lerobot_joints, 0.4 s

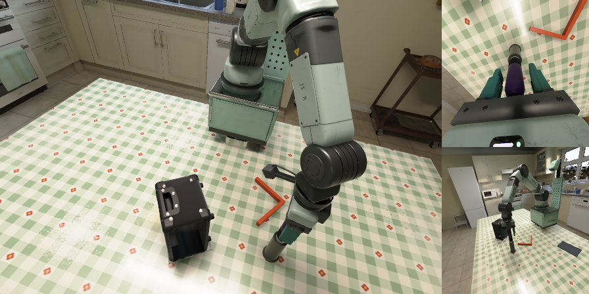R joints -16 46 15 92 -15 44 -43, 481 205 177, 0 1 -100, -99 17 0, 56. Camera 764 76 651, -70 -14 -70, -28 95 9
{"j1.pos": -15.7, "j2.pos": 46.2, "j3.pos": 15.1, "j4.pos": 91.6, "j5.pos": -15.1, "j6.pos": 44.1, "j7.pos": -43.0, "grip.pos": 59}

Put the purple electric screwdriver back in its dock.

{"j1.pos": -14.3, "j2.pos": 39.6, "j3.pos": 17.1, "j4.pos": 89.7, "j5.pos": -13.1, "j6.pos": 52.5, "j7.pos": -44.5, "grip.pos": 59}
